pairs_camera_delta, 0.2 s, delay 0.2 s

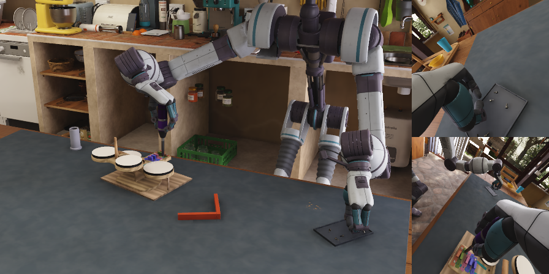R -155 -43 1725, 1 93 37, 85 18 -49, 24, tips 22 35 153, 34 79 154, 9 82 154. L 424 268 1393, -4 94 34, -4 -34 94, 0, tips 24 -45 133, 27 -72 135, 8 -54 93. Base. Camera 1547, 0 -93 -37

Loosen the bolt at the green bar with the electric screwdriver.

R: position x=+2 y=-1 z=+0 rotation rx=+0.0 ry=+0.0 rz=-0.1 grip=-15 thumb thumb_x=+1 thumb_y=+25 thumb_z=-8 index index_x=-3 index_y=-9 index_z=-3 middle middle_x=-1 middle_y=-14 middle_z=-5 | L: position x=+0 y=+0 z=+0 thumb thumb_x=+0 thumb_y=+0 thumb_z=+0 index index_x=+0 index_y=+1 index_z=+0 middle middle_x=+0 middle_y=-1 middle_z=+0 | base forward=+0 left=+0 turn_left=+0.0
